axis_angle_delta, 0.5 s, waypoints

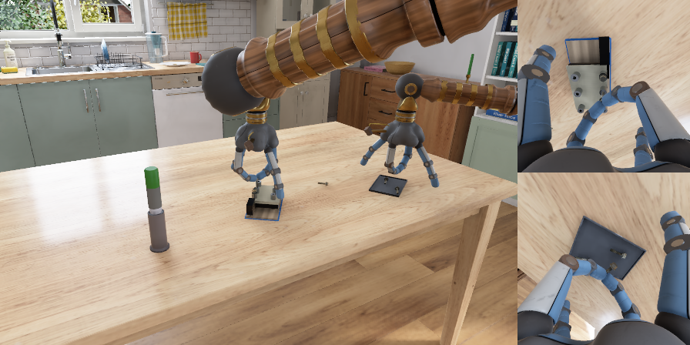R 517 -413 51, 0 0 -100, -3 -100 0, 0, tips 0 -7 161, 127 0 171, 0 7 161, -127 0 172. L 760 0 75, 0 0 -100, 17 99 0, 0, tips 0 9 162, 116 0 177, 0 -9 162, -127 0 172. Base. Camera 19 726 524, 66 -65 -38, -70 -71 0

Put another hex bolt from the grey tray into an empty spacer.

right position: 0.0 0.0 0.0; rotation: -0.35 -0.06 -0.94 0.1; thumb: 0.0 0.2 -0.2; index: 0.0 0.0 0.1; middle: 0.0 -0.3 -0.3; ring: 0.1 0.0 0.0
left position: 0.3 -0.1 -0.5; thumb: 0.0 -0.4 -0.3; index: 0.0 0.0 -0.1; middle: 0.0 0.6 -0.5; ring: -0.3 0.0 -0.1
base: 0.0 0.0 0.0
